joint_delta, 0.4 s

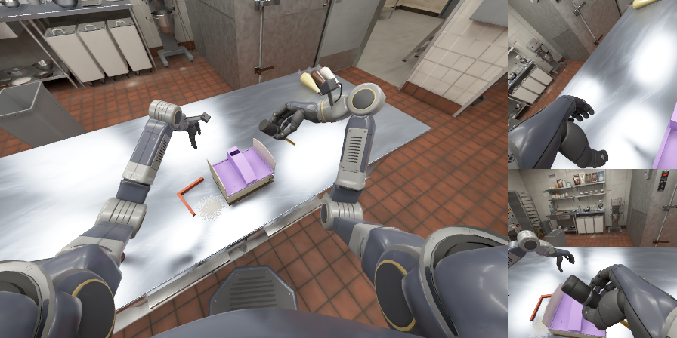R joints 15 44 -5 98 56 -103 19, 508 -104 322, -17 65 -74, 95 30 5, 30, tips 15 27 124, 21 71 125, 4 72 125, -12 71 122, -28 69 109. L joints 24 53 -43 72 24 -77 19, 654 198 172, 0 0 -100, -100 0 0, 69, tips 15 -4 124, 21 -89 125, 4 -89 125, -12 -90 121, -28 -91 109. Torso joints 583. Base. Camera 108 -6 675, 59 -4 -81, -7 -100 0

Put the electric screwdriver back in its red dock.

R445398555537498650620485t502527490i499484496m500491497r500498500l500501500 L500499500500500500500501t500500500i500500500m500499500r500500500l500501500 B500500500
